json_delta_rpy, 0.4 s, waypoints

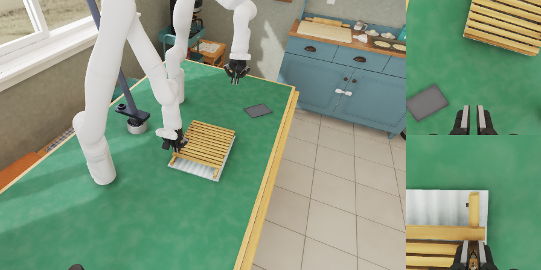R 287 -100 73, 4 9 -99, -100 -8 -5, 9. L 418 270 271, 0 1 -100, -94 -34 0, 8. Camera 678 -801 889, -26 69 -67, 91 40 5

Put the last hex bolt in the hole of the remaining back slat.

{"right": {"position": {"x": -0.2, "y": -0.6, "z": -0.8}, "rotation": {"roll": 0.0, "pitch": 0.0, "yaw": -0.1}, "grip": 0.14}, "left": {"position": {"x": 0.1, "y": 0.0, "z": 0.0}, "grip": 0.11}}
